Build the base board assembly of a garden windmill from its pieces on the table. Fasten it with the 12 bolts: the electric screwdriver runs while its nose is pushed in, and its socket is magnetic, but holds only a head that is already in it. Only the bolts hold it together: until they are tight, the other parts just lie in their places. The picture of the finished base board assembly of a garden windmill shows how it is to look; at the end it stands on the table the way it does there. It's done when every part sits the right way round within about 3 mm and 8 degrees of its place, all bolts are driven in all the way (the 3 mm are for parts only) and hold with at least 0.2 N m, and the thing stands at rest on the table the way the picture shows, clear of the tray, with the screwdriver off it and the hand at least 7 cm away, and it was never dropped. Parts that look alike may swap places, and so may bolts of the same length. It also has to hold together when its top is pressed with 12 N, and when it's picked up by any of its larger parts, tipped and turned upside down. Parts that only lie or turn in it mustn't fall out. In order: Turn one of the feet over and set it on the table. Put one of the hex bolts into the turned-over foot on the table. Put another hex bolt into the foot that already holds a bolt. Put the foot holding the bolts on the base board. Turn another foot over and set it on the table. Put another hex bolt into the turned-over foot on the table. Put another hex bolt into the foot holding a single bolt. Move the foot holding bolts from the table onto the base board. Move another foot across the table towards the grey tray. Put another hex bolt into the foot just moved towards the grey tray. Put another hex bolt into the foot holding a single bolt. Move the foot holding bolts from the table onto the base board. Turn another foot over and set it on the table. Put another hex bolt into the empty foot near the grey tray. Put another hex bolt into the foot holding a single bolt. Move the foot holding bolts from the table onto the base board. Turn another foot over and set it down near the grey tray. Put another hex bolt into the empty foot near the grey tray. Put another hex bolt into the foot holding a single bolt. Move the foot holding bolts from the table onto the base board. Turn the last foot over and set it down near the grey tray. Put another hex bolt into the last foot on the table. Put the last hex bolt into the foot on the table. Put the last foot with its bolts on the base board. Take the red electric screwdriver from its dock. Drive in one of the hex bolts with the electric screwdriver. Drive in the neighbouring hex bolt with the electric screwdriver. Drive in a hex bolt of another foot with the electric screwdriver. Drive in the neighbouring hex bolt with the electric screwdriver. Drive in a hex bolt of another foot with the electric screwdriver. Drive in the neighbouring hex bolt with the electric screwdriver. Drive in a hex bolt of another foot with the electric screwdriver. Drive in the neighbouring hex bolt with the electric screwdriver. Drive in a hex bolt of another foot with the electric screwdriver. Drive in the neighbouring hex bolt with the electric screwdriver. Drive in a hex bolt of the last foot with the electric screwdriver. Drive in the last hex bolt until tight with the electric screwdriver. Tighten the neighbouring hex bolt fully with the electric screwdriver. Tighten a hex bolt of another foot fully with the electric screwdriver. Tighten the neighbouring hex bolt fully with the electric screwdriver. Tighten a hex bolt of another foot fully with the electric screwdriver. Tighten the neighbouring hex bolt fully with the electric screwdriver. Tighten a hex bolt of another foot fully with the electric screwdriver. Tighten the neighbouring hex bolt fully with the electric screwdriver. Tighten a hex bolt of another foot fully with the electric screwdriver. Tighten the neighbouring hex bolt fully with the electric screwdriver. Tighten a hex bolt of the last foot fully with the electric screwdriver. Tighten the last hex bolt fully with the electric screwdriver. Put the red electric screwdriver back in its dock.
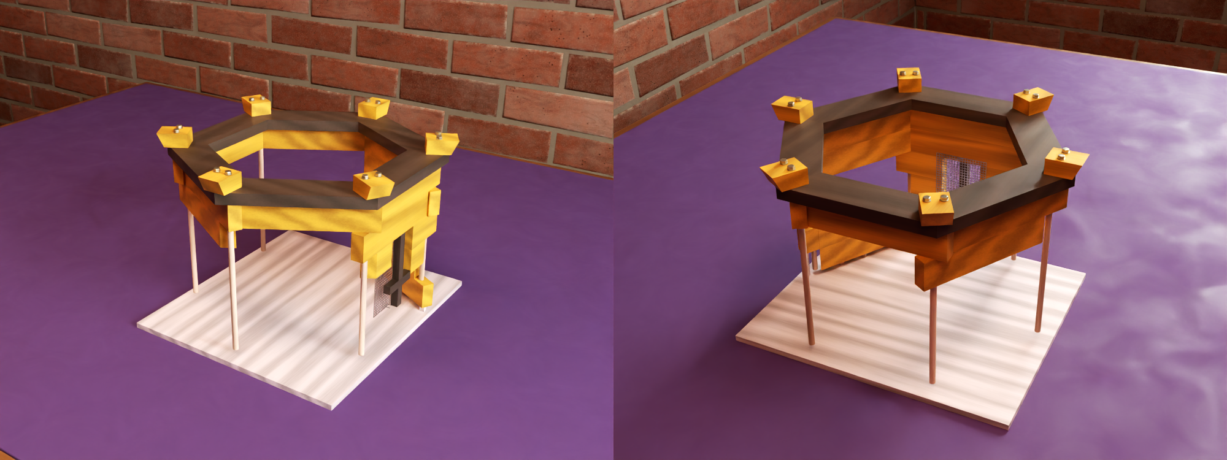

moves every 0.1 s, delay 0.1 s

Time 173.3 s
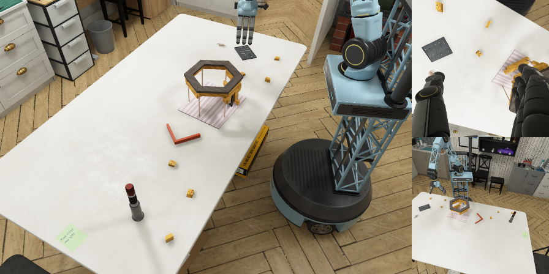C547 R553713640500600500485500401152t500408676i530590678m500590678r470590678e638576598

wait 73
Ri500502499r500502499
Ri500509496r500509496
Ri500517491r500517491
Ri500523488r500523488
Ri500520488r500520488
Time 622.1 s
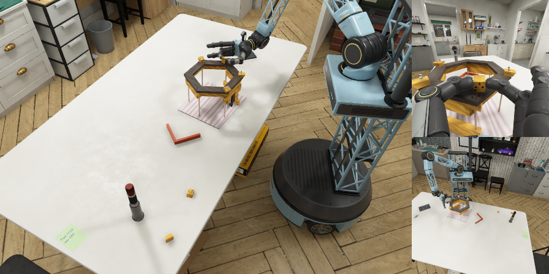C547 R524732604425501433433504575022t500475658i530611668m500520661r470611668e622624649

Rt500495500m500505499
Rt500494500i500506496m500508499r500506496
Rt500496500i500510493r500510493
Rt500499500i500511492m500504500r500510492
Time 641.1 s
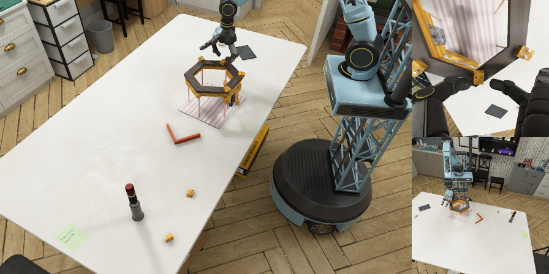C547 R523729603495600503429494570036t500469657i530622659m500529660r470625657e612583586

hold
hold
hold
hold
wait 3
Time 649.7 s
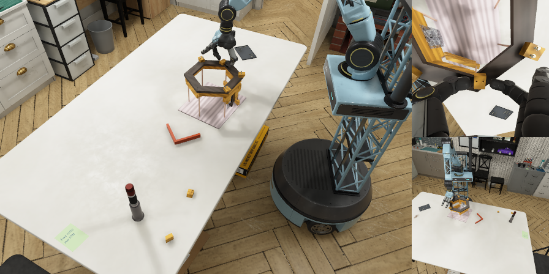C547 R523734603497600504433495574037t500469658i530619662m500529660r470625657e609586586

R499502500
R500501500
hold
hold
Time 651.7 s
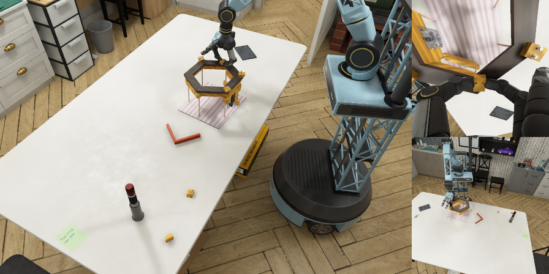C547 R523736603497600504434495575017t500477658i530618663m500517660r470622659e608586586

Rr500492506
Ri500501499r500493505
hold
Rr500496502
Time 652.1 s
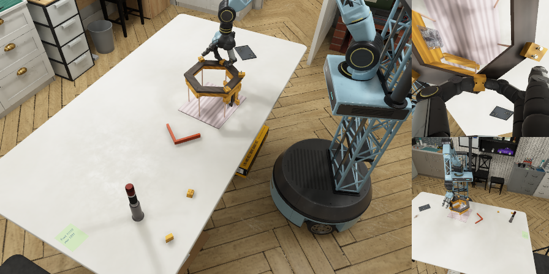C547 R523735603497600504434495575017t500477658i530613667m500517660r470614666e608586586

hold
Rr500499501
Ri500504497
hold
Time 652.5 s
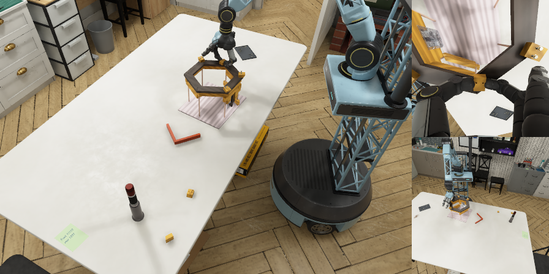C547 R523735603497600504434495575017t500477658i530613667m500517660r470611667e608586586

hold
hold
R502495501
R504489504500501500500m500496499r500499500
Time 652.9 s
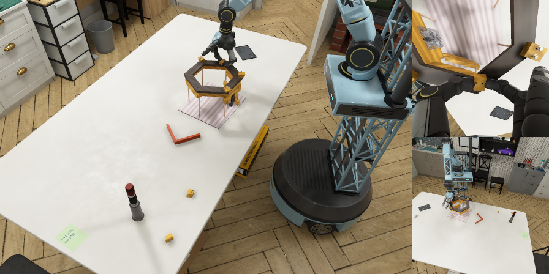C547 R523735603497600504434495575017t500477658i530615666m500517660r470611668e608586586

R513488514500504500500
R522493525500508500500
R530501535500515500500
R534507538500520500500
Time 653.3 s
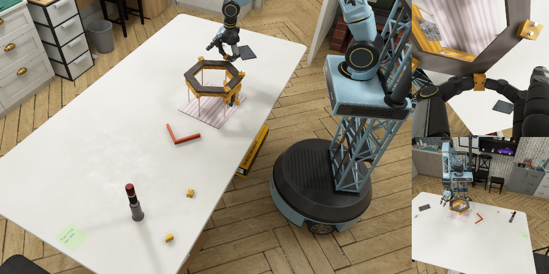C547 R530732610497600504441495580016t500477658i530615666m500517660r470610668e613583586

R536512540500525500500
R536515540500528500500
R535518539501530500500e501503511
R534522537501531499500
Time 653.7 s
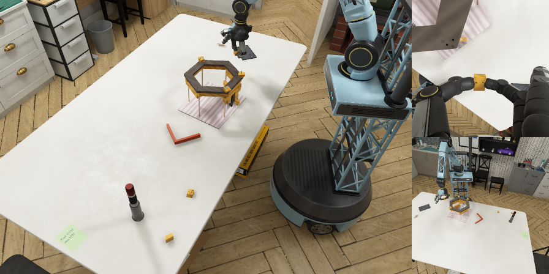C547 R545737626498600505474495597016t500477658i530615666m500517660r470610668e616582589

R530527535501531499500
R528534532500531499500
R523541526500531500500
R518547521501529500500
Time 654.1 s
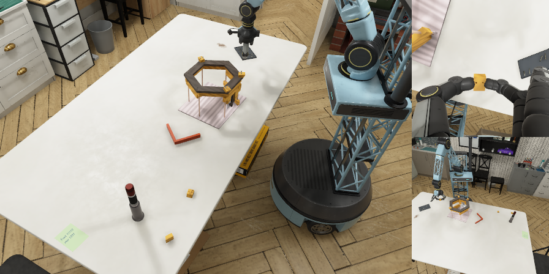C547 R558750640502600504520495598016t500477658i530615666m500517660r470610668e613586596

R511549513501526500500
R506548507501522500500
R503541503501517500500
R501533500501512500500
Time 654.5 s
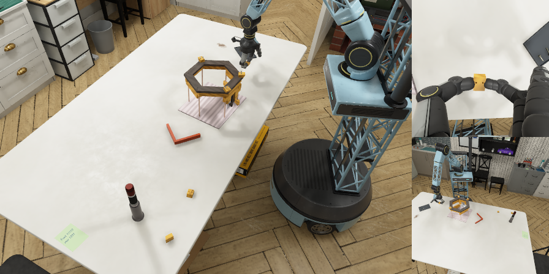C547 R563770645504600504554495584016t500477658i530615666m500516660r470610668e601598603

R500524499501508500500
R500518499501505500500
R500513499
R499509499500501500500
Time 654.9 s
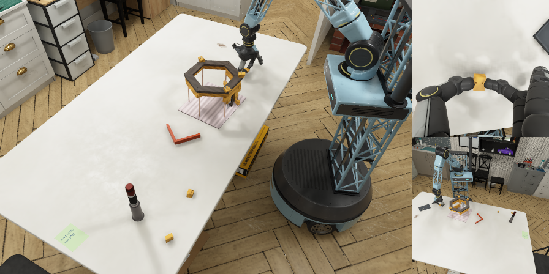C547 R563780645504600504563494578016t500477658i530615666m500516660r470610668e593606605

R499506500
R500505500
R500504500
R500503500
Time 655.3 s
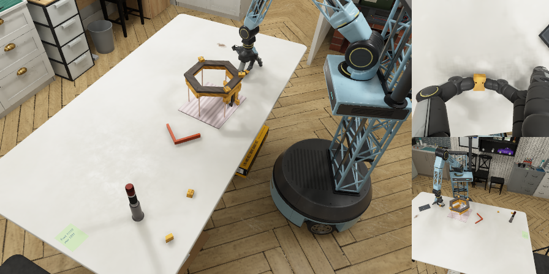C547 R562783645504600504563494577016t500477658i530615666m500516660r470610668e591609606

hold
hold
hold
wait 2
Rt500501500i500501499m500499499
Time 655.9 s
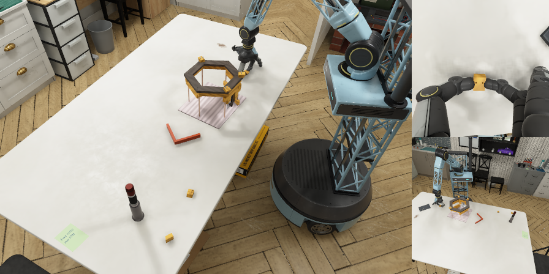C547 R562783645504600504563494577016t500477658i530615666m500516660r470610668e591609606

Rt500500499i500501500m500499500
Rt500499500m500501500
Ri500501499
Rt500498500m500502500
Rt500498500i500499501m500502500
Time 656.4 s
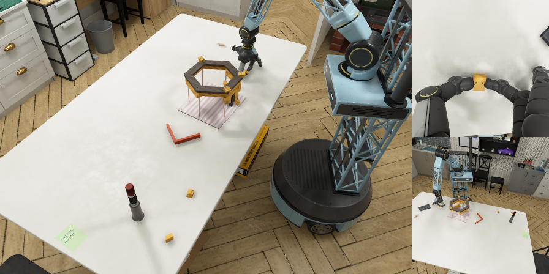C547 R562783645504600504563494577017t500476658i530614665m500517660r470610668e591609606

Rt500495500i500500501m500505500r500501499
Rt500492500i500505496m500510500r500508495
Rt500494500i500507494r500510494
Rt500498500i500506495r500511492
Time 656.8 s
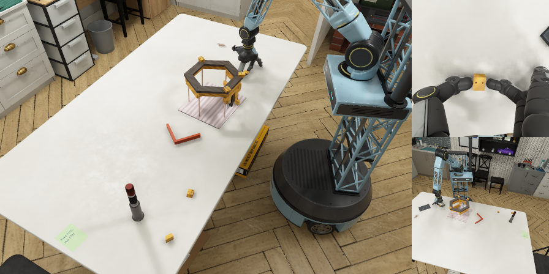C547 R562783645504600504563494577032t500470657i530616664m500526660r470617663e591609606

Ri500508493r500507495
Ri500505496r500504496
Ri500505496r500502498
Ri500504496r500502498
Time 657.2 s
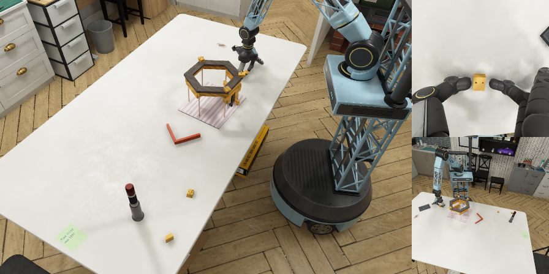C547 R562783645504600504563494577034t500470657i530621660m500528661r470622659e591609606

hold
Ri500503497
Ri500503497
hold
hold
Ri500503497
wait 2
Ri500503497
hold
